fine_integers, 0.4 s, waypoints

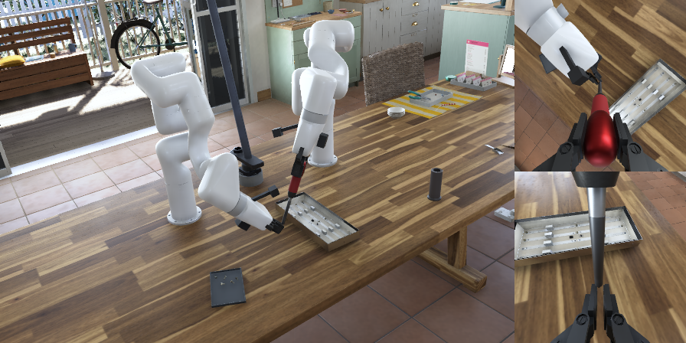R 434 -183 86, 19 69 -70, 97 -26 0, 8. L 456 -92 269, -8 -32 -94, -62 76 -20, 35. Camera 1476 -857 920, -76 46 -46, 55 83 -8
43432,-18322,8577,-20067,-15383,-8478,801,45595,-9211,26870,9467,-27710,4136,3464

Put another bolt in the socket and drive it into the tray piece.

43641,-24793,9498,-23032,-14055,-4253,900,46432,-8377,27660,10408,-27447,3825,0
